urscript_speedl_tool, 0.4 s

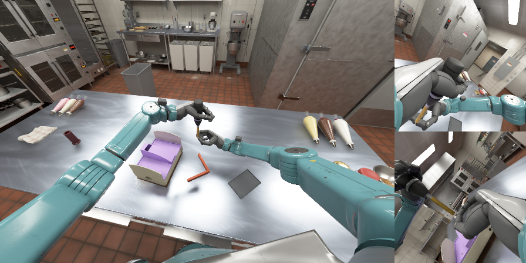R -3 470 418, -90 -17 -41, -41 -2 91, 0, tips 19 40 106, 19 53 107, 7 44 65. L 53 317 395, 86 21 -46, -48 6 -88, 0, tips 15 -44 122, 21 -47 124, 5 -39 121. Base. Head -11 45. Camera 682, 0 71 71, 100 0 0

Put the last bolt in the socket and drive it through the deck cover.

speedl(in_tool([0.000, 0.000, 0.000, 0.00, 0.00, 0.00]), a=5) # right
rq_move(255) # right
set_thumb([0.000, 0.000, 0.000]) # right
set_index([0.000, 0.000, 0.000]) # right
set_middle([0.000, 0.000, 0.000]) # right
speedl(in_tool([0.021, -0.003, -0.006, 0.00, 0.00, 0.00]), a=5) # left
rq_move(255) # left
set_thumb([0.000, 0.000, 0.000]) # left
set_index([0.000, 0.000, 0.000]) # left
set_middle([0.000, 0.000, 0.000]) # left
set_base([0.000, 0.000, 0.000])
set_head([0.00, 0.00])
